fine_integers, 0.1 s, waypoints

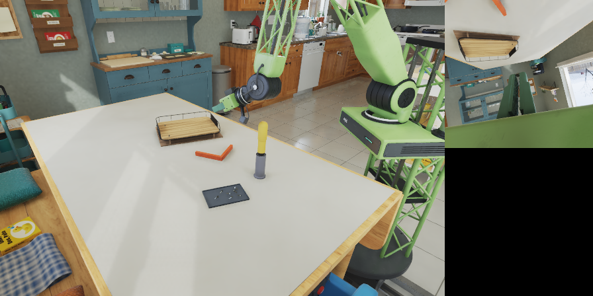R 775 54 245, 69 -52 -51, 60 80 0, 6. Base. Camera 772 1049 600, -3 -88 -47, -100 3 -1
77510,5434,24529,6807,20151,-3832,562,0,0,0

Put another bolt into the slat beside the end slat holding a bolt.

79445,3371,23529,8994,20097,-4892,19,24,-20,4
